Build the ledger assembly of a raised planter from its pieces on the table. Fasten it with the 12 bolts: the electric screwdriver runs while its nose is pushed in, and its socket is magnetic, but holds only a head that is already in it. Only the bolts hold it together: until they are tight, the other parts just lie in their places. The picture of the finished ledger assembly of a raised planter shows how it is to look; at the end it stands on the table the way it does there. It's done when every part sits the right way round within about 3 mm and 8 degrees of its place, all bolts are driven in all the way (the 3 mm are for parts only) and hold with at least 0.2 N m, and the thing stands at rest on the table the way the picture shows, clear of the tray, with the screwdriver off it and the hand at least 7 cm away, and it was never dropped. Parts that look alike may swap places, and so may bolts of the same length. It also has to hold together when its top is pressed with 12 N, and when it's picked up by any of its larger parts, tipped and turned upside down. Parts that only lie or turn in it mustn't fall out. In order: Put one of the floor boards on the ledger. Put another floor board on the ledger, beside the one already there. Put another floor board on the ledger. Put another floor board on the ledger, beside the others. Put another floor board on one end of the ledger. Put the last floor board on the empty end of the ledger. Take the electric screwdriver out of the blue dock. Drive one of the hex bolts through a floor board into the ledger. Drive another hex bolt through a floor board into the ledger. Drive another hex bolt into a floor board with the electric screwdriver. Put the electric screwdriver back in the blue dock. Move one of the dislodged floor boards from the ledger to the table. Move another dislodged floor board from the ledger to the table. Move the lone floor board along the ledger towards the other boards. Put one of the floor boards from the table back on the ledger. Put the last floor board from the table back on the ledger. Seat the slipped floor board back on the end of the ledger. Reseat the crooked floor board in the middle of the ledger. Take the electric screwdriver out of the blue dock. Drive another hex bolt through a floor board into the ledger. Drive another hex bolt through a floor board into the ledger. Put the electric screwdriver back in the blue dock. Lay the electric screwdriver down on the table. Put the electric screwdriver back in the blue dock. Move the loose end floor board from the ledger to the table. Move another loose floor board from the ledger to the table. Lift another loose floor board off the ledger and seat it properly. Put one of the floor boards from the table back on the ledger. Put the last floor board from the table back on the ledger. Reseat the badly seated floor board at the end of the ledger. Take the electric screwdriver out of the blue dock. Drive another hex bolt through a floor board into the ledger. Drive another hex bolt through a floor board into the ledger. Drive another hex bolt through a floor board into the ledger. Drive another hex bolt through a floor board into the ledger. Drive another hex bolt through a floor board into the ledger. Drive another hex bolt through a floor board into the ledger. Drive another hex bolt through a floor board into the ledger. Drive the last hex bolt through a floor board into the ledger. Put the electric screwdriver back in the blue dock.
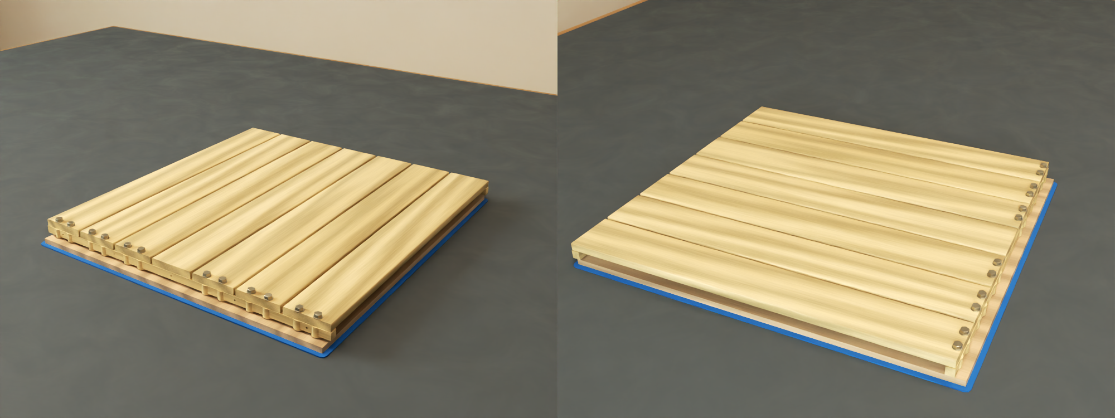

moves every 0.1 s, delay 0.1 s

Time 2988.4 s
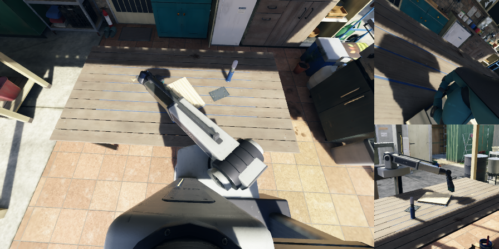C569 R441708418500600500549500587000t517544602i521550602m507533571r492529563l483531557e447651374

Rt498477518i498530520m498516536r500500503l500500502
Rt498457518i501544517m498546550r500500506
Rt497456512i504544506m500565539r500502512l499502509
Rt500470503m501550518r500503512l499502509
Rt502484500l499501507
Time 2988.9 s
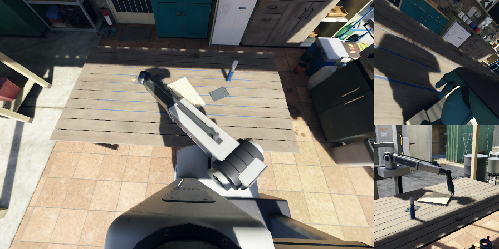C569 R441708418500600500549500587083t515498623i523600620m505591624r492530574l483532565e447651374

Rt502492499m501514499l499501505
Rt499496500l500500504
R500500499500502500500t498501500i500499501m500498500
R499498493500508500500t498506500i500496502m500490500
R497497487500514500500t499509500i500493502m500488500
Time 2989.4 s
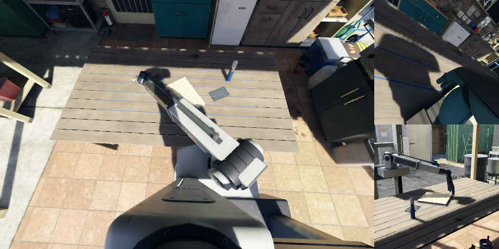C569 R441707417500600500554500584092t515493622i524602620m506598623r492532578l482532570e445651373

R496497484500517500500t500511500i500491503m500490500
R496498484500518500500t500511500i500490503m500490500
R496500484500519500500t500511500i500492502m500495500
R496501484499518500500t500508500i500491501m500496500
R496503486499517500500t500501500i500496501
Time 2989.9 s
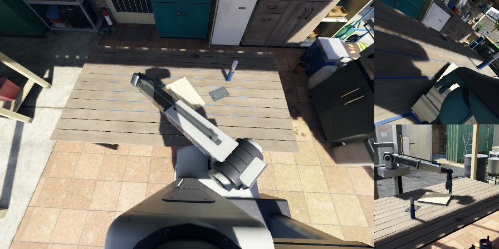C569 R439707408500600501579500562063t515509622i524588623m506586623r492532578l482532570e436651370

R497503488500514500500t500499500i500496500
R499502493500508500500t500500499
Rt500500499i500501500m500499500
Rt500505499i500499500m500496499r500499498l500500499
Rt500510500i500497500m500494499r500499496l501499497
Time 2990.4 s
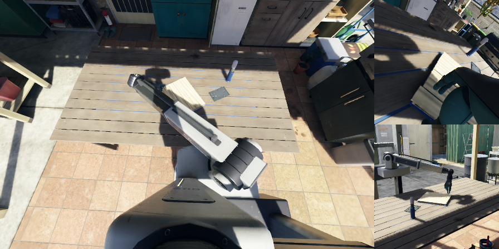C569 R438708404500600501586500551060t515510622i524585623m506584623r492532578l482532570e433652369

Rt501515499i499493500m500492499l501499496
Rt501513499i500494500r500499496l502499496
Rt500493501i500502500m500505501r500500502l500501502
Rt499489501l500501502
Rl499501504
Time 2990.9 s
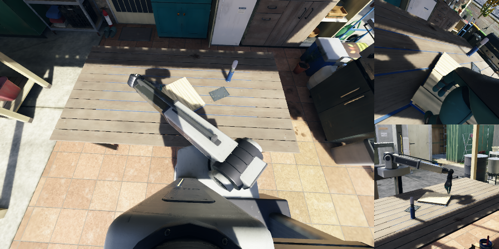C569 R438708404500600501586500551051t515515622i523582623m506582623r492531577l483532568e433652370

hold
hold
Rl500500501
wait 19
R501501501
R501504501
R501506501
R500506501
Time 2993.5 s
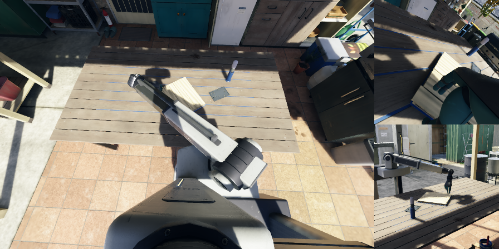C569 R438709404500600501586500551057t515511622i523583623m506584623r492531578l482532570e433653370

R500505500
R501503500
hold
hold
hold
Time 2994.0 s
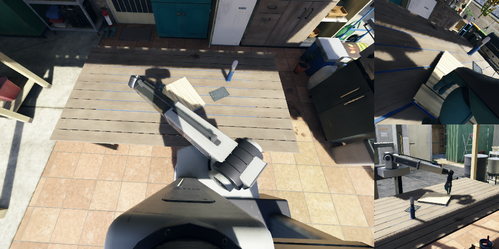C569 R438711404500600501586500551057t515511622i523583623m506584623r492531578l482532570e433654370

hold
R500500501
R500501501
R501502500
hold
R501501500
R501501501
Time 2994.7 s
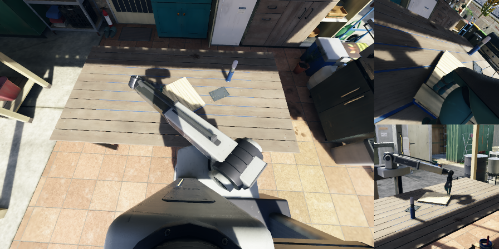C569 R438712404500600501586500551057t515511622i523583623m506584623r492531578l482532570e433655370

R501501501
R501501501
R501502501
R502502501
R501500500m500501500
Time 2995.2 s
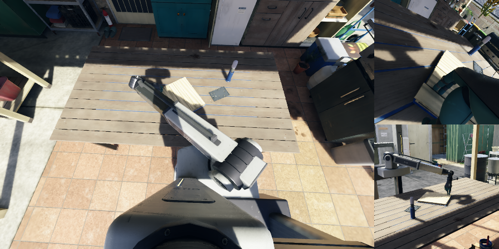C569 R438712404500600501586500551057t515511622i523583623m506583623r492531578l482532570e433656370

hold
hold
hold
hold
hold
R501500501
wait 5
Rm501501499
hold
hold
Rm500500501
hold
R500500500
R499500499m499499500
hold
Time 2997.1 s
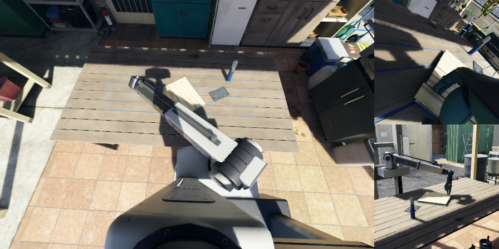C569 R437712404500600501586500551058t515511622i523583623m507585623r492531578l482532570e433656369

R500500500
R500500501
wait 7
Rm501499500
R500501500
hold
R499501500
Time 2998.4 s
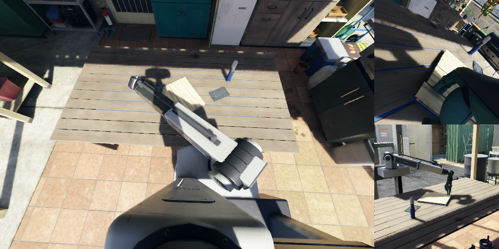C569 R437712404500600501586500551057t515511622i523583623m507584623r492531578l482532570e432656369

R499501500
Rm500499500
hold
Rm499501500
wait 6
R500500500
hold
R500501500
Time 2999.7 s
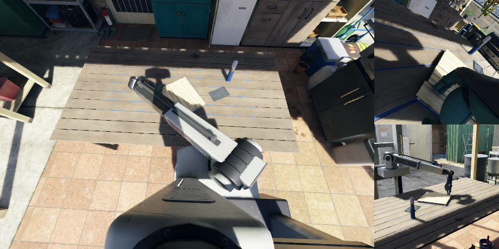C569 R436713404500600501586500551057t515511622i523584623m506584623r492531578l482532570e432656369

hold
hold
Rm501499500
hold
hold
Ri501501499
Rm500499500
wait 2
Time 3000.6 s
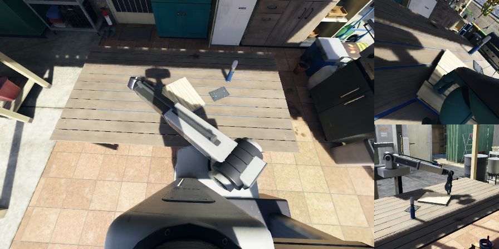C569 R436713403500600501586500551058t515511622i524584622m507585623r492531578l482532570e432656369

Ri499500501
R500499500
Rm500498500
R500500500i500499500
R500501500
Rm499499500
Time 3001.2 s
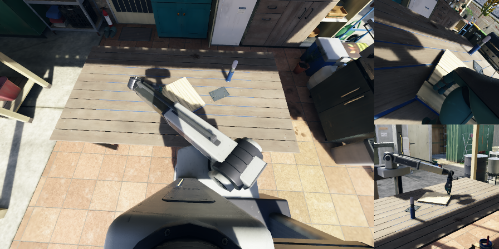C569 R436713403500600501586500551058t515511622i524584623m506584623r492531578l482532570e431656369

R500501500
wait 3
Ri500501500
hold
Rm500498500
hold
hold
R500501500
R499501499i500500499
R499501499
R499501500m500497499
hold
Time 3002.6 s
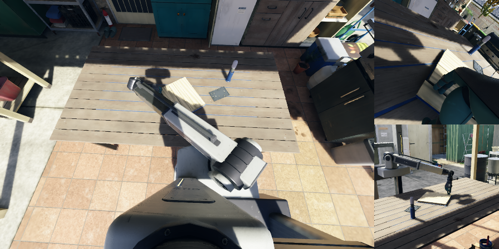C569 R435713403500600501586500551058t515511622i524584622m506584623r492531578l482532570e431656368

Ri500500501
Ri500499501
Ri500500501
Rm500498500
hold
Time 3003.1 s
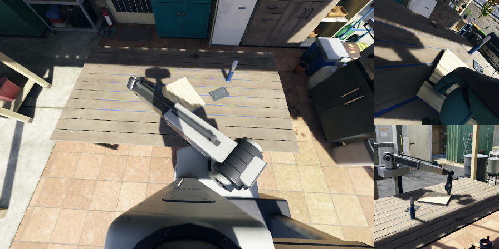C569 R435713403500600501586500551057t515511622i524584623m506584622r492531578l482532570e431656368

Ri500501500m501498501
Ri500502499
Ri501503499
Ri500502499m500498500
Ri500500499
Ri500499500
Ri500499501
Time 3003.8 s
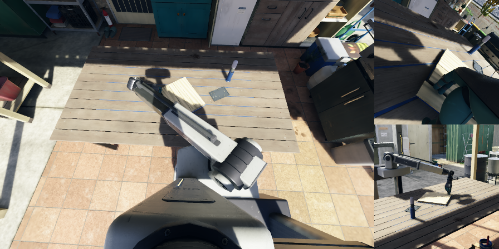C569 R435713403500600501586500551058t515511622i524585622m507584623r492531578l482532570e430656368

Ri500499501
hold
hold
Ri500499500
Rm499499500
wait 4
Ri500499499
Rm500499499
hold
hold
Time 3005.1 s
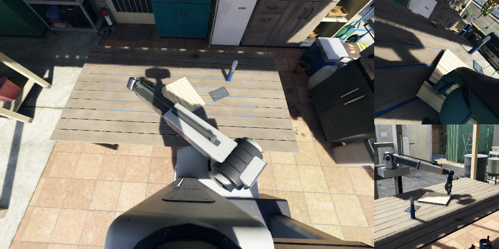C569 R435713403500600501586500551057t515511622i524584622m506584622r492531578l482532570e431656368

Rm500499500
Ri500499501
hold
hold
Rm500499501
hold
hold
Ri499500500
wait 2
Ri500501500
hold
Ri501501500
hold
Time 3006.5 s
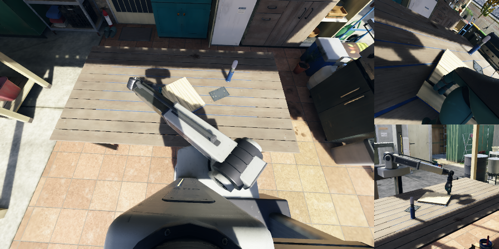C569 R435713403500600501586500551058t515511622i524584623m507584623r492531578l482532570e431656368

Rm501500500
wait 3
Rm500500499
R499501500
R498501499
Rm499499500
R499501500
R498501500i500499499m499498500
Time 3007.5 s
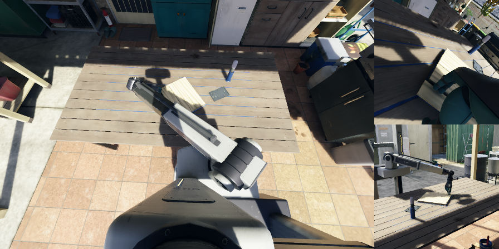C569 R434713402500600501586500551059t515511622i524585623m506586622r492531578l482532570e430656368

R497501499m500497500
R498501499
R498501499i500499500m500497501
R498501499m500496501
R498501499i500499501
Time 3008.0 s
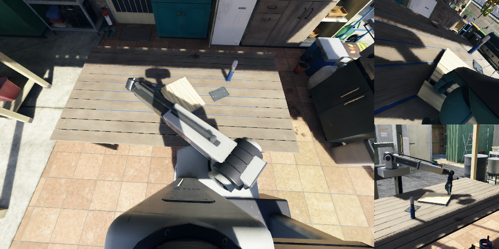C569 R433713402500600501586499551059t515511622i524584622m506586623r492531578l482532570e428657367

R498501499i500498501
R498501499i500499501m500495500
R498501499
R498501499i500501500
R498501500
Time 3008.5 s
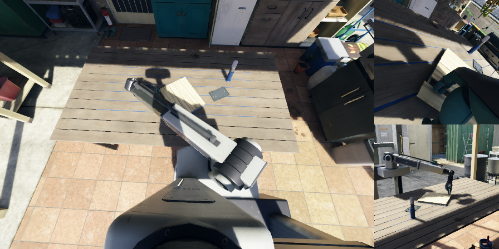C569 R431713401500600501586499551058t515511622i524583623m506585623r492531578l482532570e427656367

R498501500m499495499
R498501500
R499501500i500502499
hold
Rm500496499
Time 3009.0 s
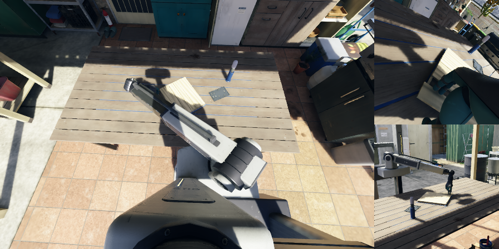C569 R430713400500600501586500551057t515511622i524584622m506583623r492531578l482532570e426656366

hold
hold
Ri500499500m501499500
R501500500i500499501m501500501
hold
R501499501m500501501
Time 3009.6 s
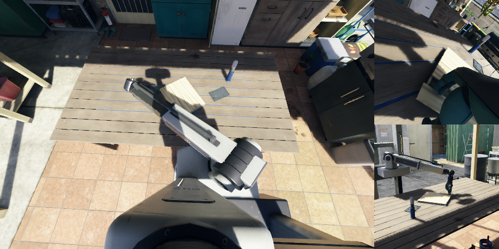C569 R430713400500600501586500551056t515511622i524584623m507581623r492531578l482532570e427656366

R502497502
R503494502m500502500
R502491501m500502500
R502490500
hold
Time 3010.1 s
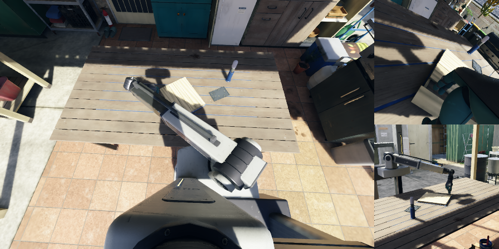C569 R431710400500600501586500551057t515511622i524584623m507583623r492531578l482532570e427653366

R501498500
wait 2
R502500500t500501500i500502500m500498500
R513500489499499500500t500505500i500498500m500495500
R525500477499497500500i500498500m500495500
R530500472500496500500i500498500
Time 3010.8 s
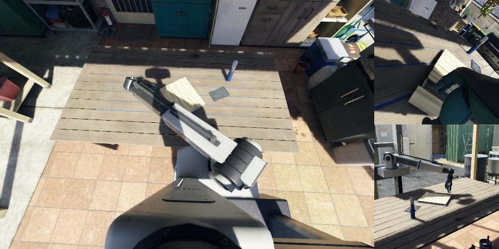C569 R434709397500600500585500552053t515514622i524584623m507581623r492531578l482532570e433653361

R527500472500496500500i500499500
R524499475500497500500t500501500i500499500
R522497478499497500500t500501500
R519497481499497500500
R516498485i500499500
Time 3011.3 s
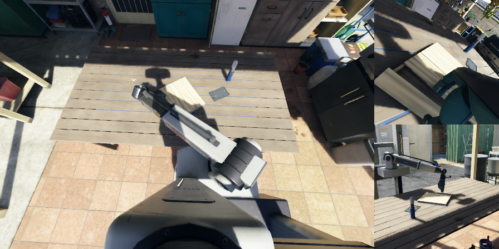C569 R448709383499600500581501558048t515517622i524582623m507579623r492531578l482532570e447651347

R510499491
hold
R501500501t500502500i500502500m500497500
Rt500508499i500499500m500495499r500499497l501500498
Rt501513497i499496500m500492498r500499496l502499496
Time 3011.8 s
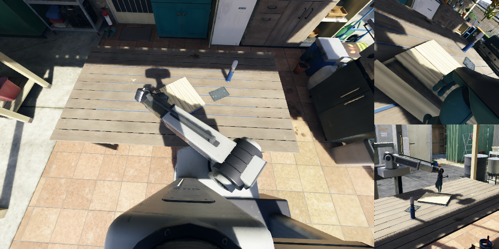C569 R451708379499600500581501559046t515518622i524582623m506577623r492531578l482532570e449651344

Rt501513497i499494500r500499496
Rt500493501i500498500m500504501r499501502l500501502
Rl500501502
hold
Rl500501502
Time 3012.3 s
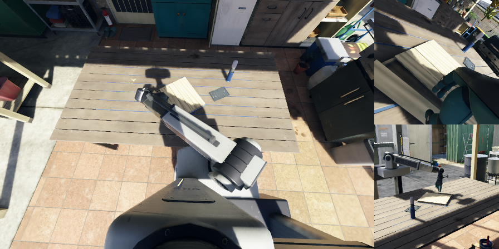C569 R451708379499600500581501558043t515520622i523578623m507577623r491531578l482532569e449651344

Rm500501500
hold
hold
Rl500500501
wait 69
R500501500501500499500t500501500i500503500
R498502498505500495500i500501500
R496503496508500491500
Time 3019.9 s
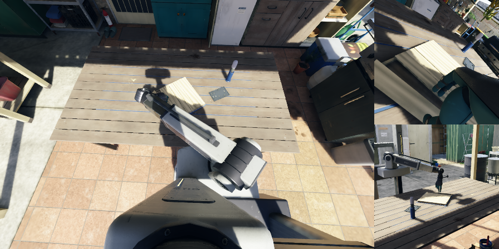C569 R450709379503600503581496558047t515517622i524580623m507578623r491532579l482532570e447652343

R495504496509500490500i500500499
R495505496509500490500
R496506496508501490500i500499500
R496505496507501492500i500498500
R498503498504500496500
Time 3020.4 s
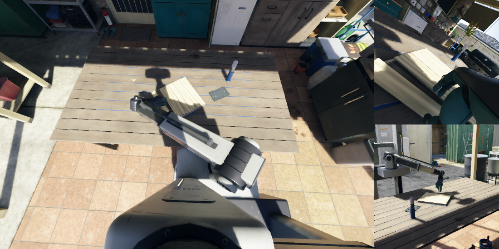C569 R448711377521596518579473555046t515518622i523579623m507578623r491532579l482532570e438662336

R501502501
R503505503
R503507503
R502505502
hold
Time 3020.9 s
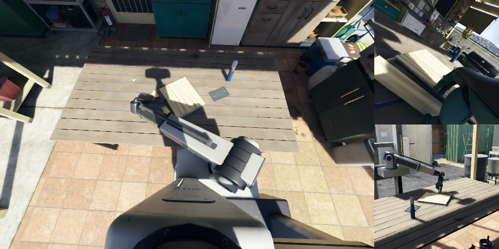C569 R449714377522596519578471555045t515518622i523577623m507578623r491532579l482532570e438664336

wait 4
R502501500
hold
R501502501
R501502502
R501502502
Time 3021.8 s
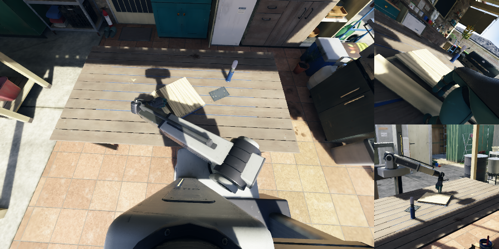C569 R449714377521596519578471555045t515518622i523577623m507578623r491532579l482532570e438665336

R502502501
hold
R501501501
R501502501
R502502501
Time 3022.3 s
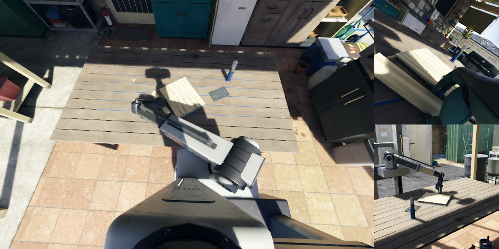C569 R449715378521596519578471555045t515518622i523577623m507578623r491532579l482532570e438666336

R501500501
Rt499500500
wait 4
Rt499499500
Rt500502500i500497500m500496500
Rt500504500i500495500m500495500
Rm500494500
Rt500504500i500496500m500494500
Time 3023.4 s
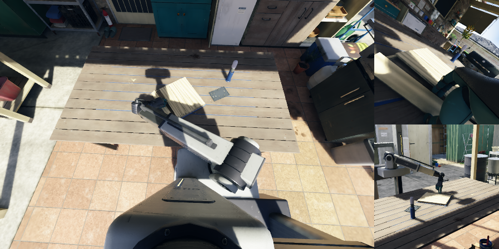C569 R449716378521596519578471555039t515520622i523574623m507574623r491532579l482532570e438666336

Rt500504500i500497500m500494500
Rt500504500i500497500m500499500
Rt500499500i500496500
Rt500502499i500501500m500497499
R501500501t500507498i500499499m500494498r500499498l501500499
Rt501512497i500496499m499492498r501499496l501499496
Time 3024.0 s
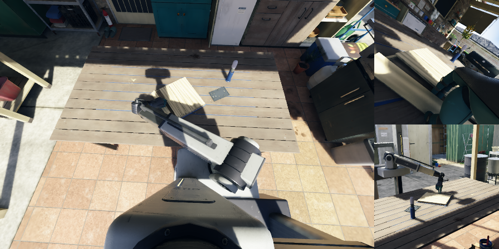C569 R449716378521596519578471555032t515524622i524571623m507571623r491531578l482532570e438666336

Rt501512497i499495499m499492497l502499496
Rm499492498r500499496l502499496
Rr500499496l502500496
Ri500497500m500493498r500499496l501499496
Rr500499496l501499496
Rr500499496l500499496
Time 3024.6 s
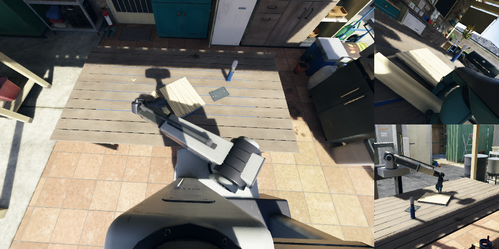C569 R449715378521596519578471555030t515525621i523570623m506570623r492529571l484530560e438666336

Rr500499496
Rr500499496l500500498
Rr500499496l500501498
Rr500500496
R501498501
R501497500r500500497
R501496500t501512497i500496499m500492498r500500497
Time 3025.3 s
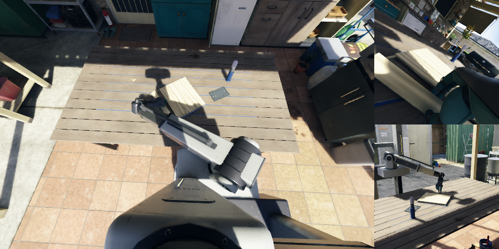C569 R450715378521596519578471555030t515525621i523570623m506569623r492528566l483531557e438665336

R501495500
R501496501
R500496501
R499494500
R498493498i499497500
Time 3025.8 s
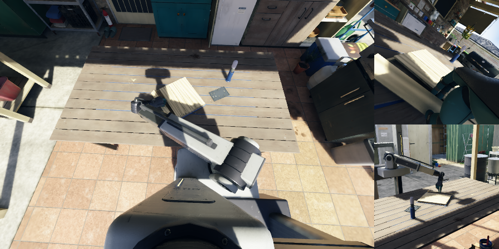C569 R449712377521596519578471555029t515525622i524569622m507569623r492528565l483531557e438663336

R497493499
R498494500
R499496500
hold
R501500501
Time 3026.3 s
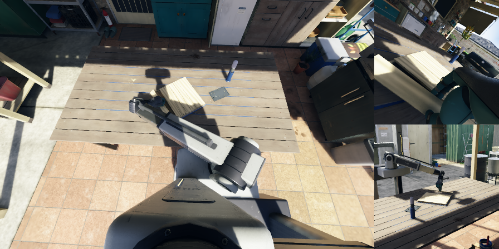C569 R448710377521596519578471555029t515525622i523569623m507569623r492528565l483531557e437661335

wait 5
Rm499493498
hold
hold
hold
hold
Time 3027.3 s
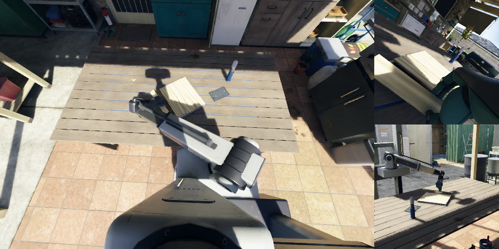C569 R448710377521596519578471555029t515525622i523569623m506569623r492528565l483531557e437661335

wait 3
Rt500513496
hold
hold
Rt501513497m500493498
hold
hold
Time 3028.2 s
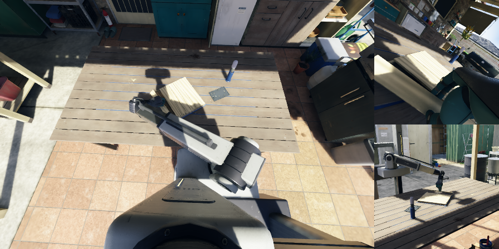C569 R448710377521596519578471555029t514525622i523569623m506569623r492528565l483531557e437661335

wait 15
Rt502513496
hold
hold
hold
hold
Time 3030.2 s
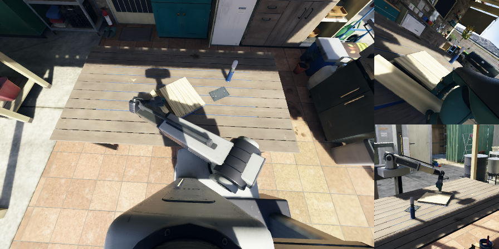C569 R448710377521596519578471555029t515525622i523569623m506569623r492528565l483531557e437661335

R500500500499500500500
R497500498497501503500t501513496
R493501496495502507500
R492502495494502508500
R492502494494502508500
R493501494494502508500
